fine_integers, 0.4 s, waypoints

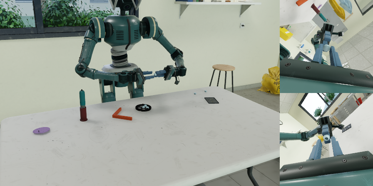R 390 65 993, 0 100 0, 84 0 -54, 28. L 391 104 994, 0 -100 0, 55 0 84, 21. Base. Camera 1935 -759 1491, -85 40 -34, 43 90 1
38968,6463,99302,-14276,-7768,-7740,2835,39053,10432,99358,15190,4509,-4527,2108,0,0,0

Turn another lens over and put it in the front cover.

39034,8054,99364,-14284,-7777,-7738,2835,39053,10435,99363,15188,4508,-4527,1704,48,49,1
